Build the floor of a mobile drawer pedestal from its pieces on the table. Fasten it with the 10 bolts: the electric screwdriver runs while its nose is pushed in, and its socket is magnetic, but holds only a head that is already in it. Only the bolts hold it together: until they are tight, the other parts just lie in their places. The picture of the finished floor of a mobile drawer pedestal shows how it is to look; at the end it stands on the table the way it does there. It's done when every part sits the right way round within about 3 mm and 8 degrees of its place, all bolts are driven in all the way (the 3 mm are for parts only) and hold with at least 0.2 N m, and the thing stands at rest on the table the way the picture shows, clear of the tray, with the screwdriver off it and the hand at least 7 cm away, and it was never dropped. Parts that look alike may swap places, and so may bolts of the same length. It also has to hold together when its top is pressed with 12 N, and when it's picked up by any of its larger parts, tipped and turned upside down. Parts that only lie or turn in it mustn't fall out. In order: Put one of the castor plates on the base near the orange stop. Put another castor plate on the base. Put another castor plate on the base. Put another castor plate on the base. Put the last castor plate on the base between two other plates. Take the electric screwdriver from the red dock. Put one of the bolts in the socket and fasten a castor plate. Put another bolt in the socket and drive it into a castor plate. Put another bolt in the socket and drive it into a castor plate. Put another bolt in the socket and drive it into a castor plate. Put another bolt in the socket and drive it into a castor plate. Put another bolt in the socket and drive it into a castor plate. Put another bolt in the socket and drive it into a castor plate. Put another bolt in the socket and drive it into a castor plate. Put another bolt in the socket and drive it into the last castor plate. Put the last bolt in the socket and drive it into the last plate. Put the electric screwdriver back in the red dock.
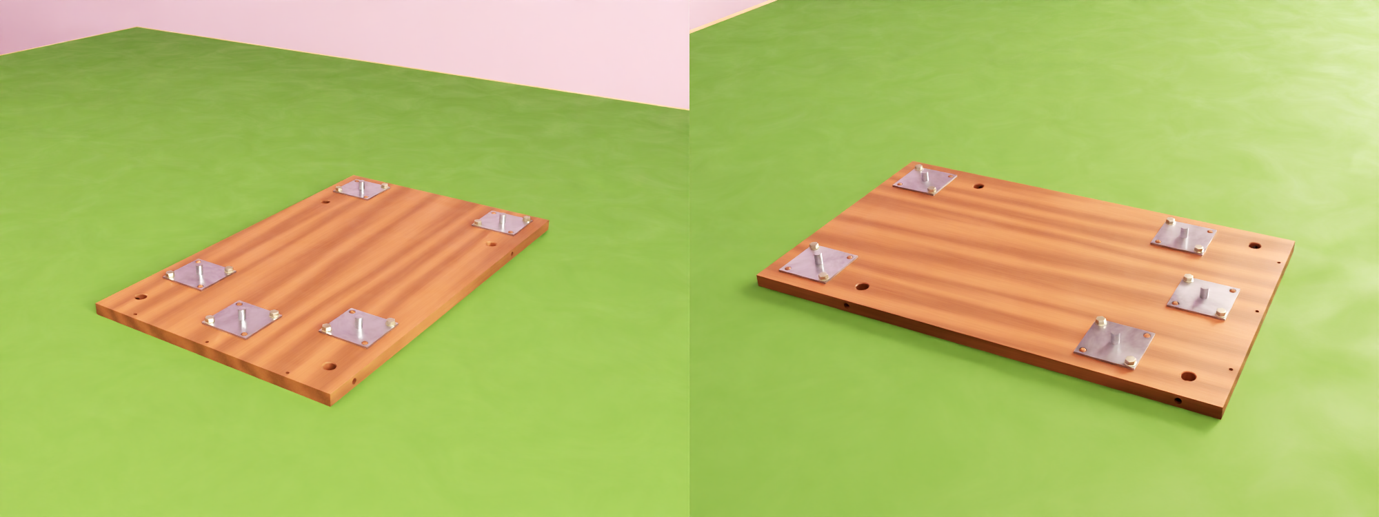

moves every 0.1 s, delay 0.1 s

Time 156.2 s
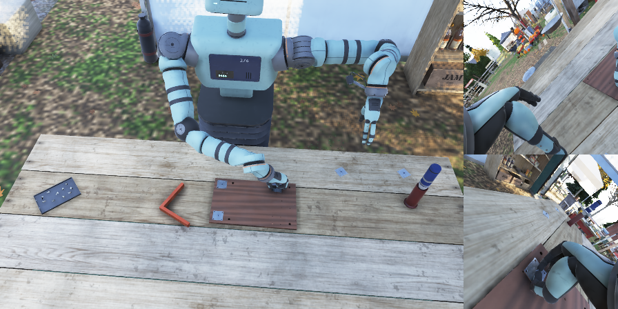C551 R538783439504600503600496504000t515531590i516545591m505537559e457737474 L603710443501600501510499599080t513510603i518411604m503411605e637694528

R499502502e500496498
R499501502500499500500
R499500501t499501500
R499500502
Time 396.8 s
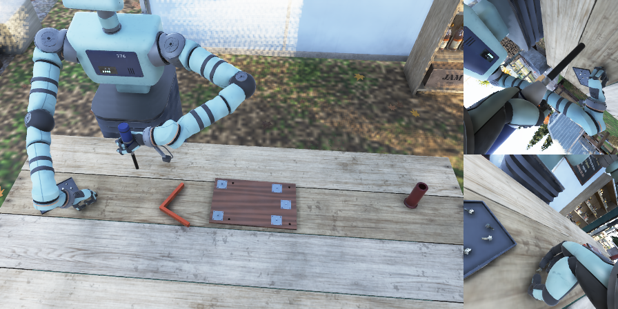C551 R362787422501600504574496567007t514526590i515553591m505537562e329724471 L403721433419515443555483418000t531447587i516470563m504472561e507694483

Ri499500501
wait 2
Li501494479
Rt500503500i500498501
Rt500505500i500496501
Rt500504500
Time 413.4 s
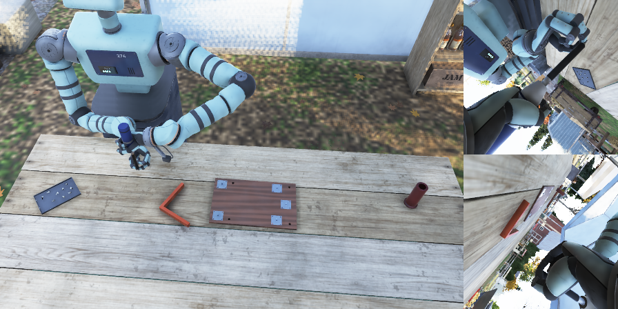C551 R412756439492518402599488489000t515535590i516543591m506536558e337768522 L403721433419515443555483418000t531447587i517470563m504472561e507694483

R500498501
R500498502
hold
R499498503
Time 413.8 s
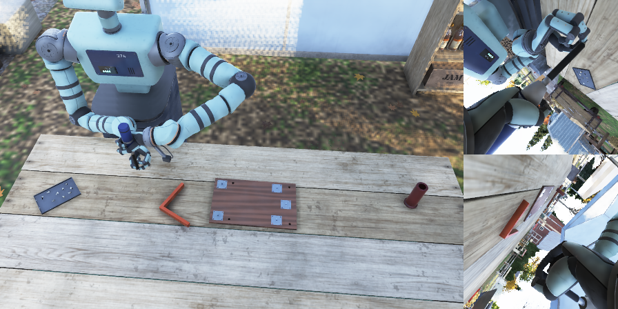C551 R412756439492518402599488489000t515535590i516543591m506536558e338768522 L403721433419516443555483418000t531447587i517470562m504472561e507694483

hold
R498498502
R498498502
R498498501
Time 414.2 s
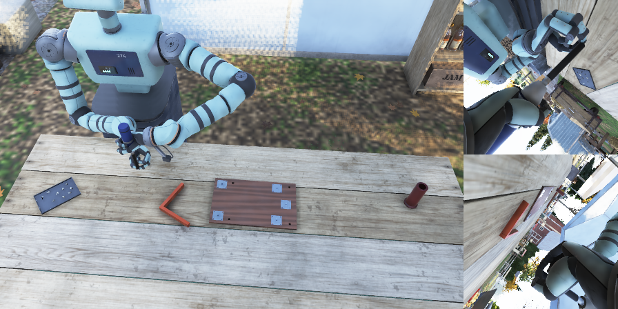C551 R412756439492518402599488489000t515535590i516544591m506536558e337768523 L403721433419516443555483418000t531447587i517470562m504472561e507694483

R498498500
hold
R499498500
R500498500
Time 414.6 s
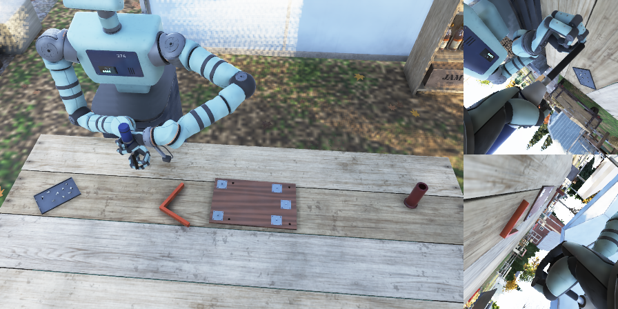C551 R412756439492518402599488489000t515535590i516544591m506536558e337768522 L403721433419515443555483418000t531447587i517470563m504472561e507694483

R501498500
R500497501
R499497502 Lm501491485
R499497503
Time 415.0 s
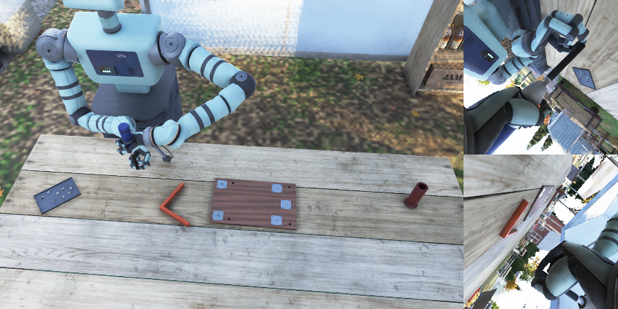C551 R412755439492518402599488489000t515535590i516544591m506536558e338768522 L403721433419515443555483418000t531447587i517470562m504472561e507694483

hold
R499499502
R499501501
R499503501
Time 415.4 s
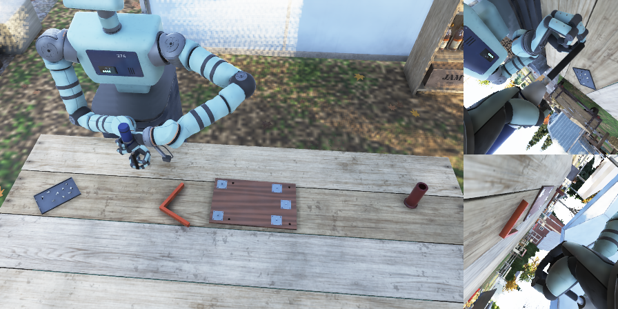C551 R412756439492518402599488489000t515535590i516544591m506536558e338768523 L403721433419516443555483418000t531447587i517470562m505472561e507694483

R499504501
R499505501
R499505501
R500503501
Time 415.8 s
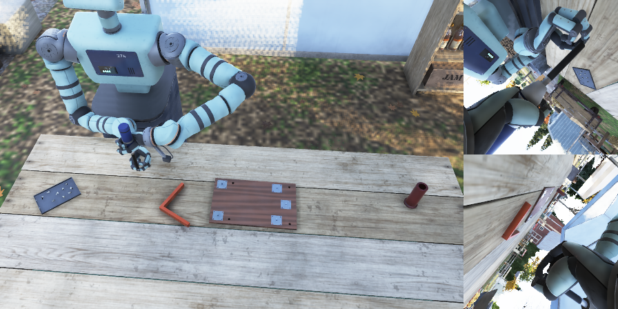C551 R412758439492518402599488489000t515535590i516544592m506536558e337768523 L403721433419515443555483418000t531447587i517470562m505472561e507694483

Lm500491485
hold
hold
hold
hold
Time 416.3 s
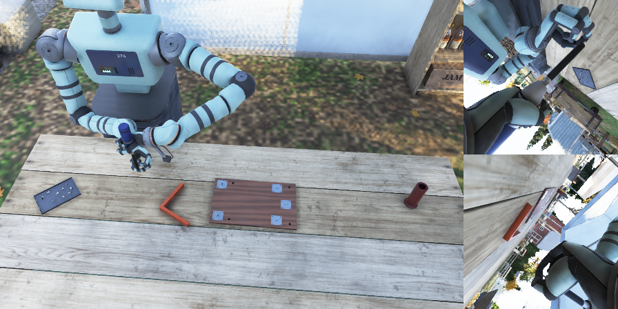C551 R412759439492518402599488489000t515535590i516544592m506536558e338768524 L403721433419515443555483418000t531447587i517470562m505472561e507694483

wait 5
Lm500491484
hold
hold
hold
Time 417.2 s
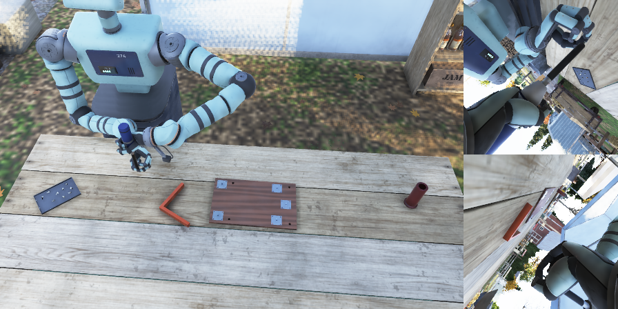C551 R412759439492518402599488489000t515535590i516544592m506536558e338768524 L403721433419515443555483418000t531447587i517470562m505472561e507694483

hold
hold
hold
hold
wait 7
